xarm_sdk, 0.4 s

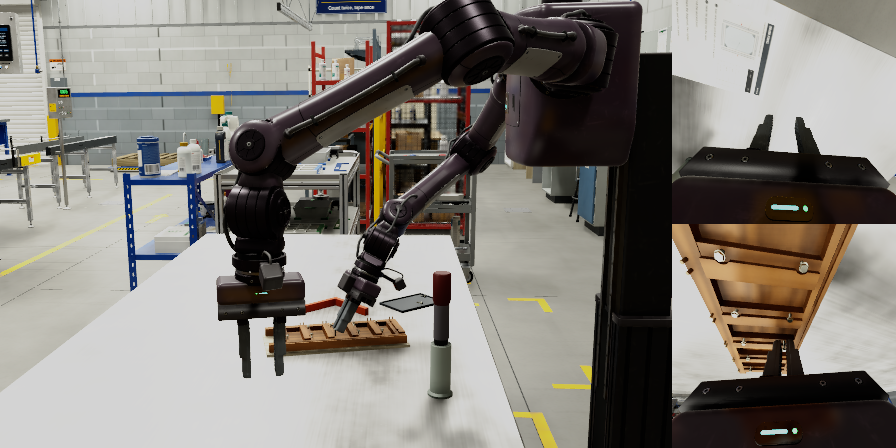R 474 -172 808, 44 22 -87, -46 89 -1, 6. L 520 483 976, 0 0 -100, 97 26 0, 31. Base. Camera 342 1362 1336, 9 -98 -19, -100 -9 -1
right.set_servo_cartesian([474.2, -172.1, 808.0, -179.2, 29.5, -152.5])
right.set_gripper_position(48)
left.set_servo_cartesian([520.4, 483.1, 975.8, -179.9, -0.1, 105.1])
left.set_gripper_position(241)
base.move(0.0, 0.0, 0.0)

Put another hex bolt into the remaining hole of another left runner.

right.set_servo_cartesian([474.4, -172.1, 803.4, -179.2, 29.5, -152.5])
right.set_gripper_position(1)
left.set_servo_cartesian([520.4, 482.9, 975.9, -179.9, -0.1, 105.2])
base.move(0.0, 0.1, 0.0)
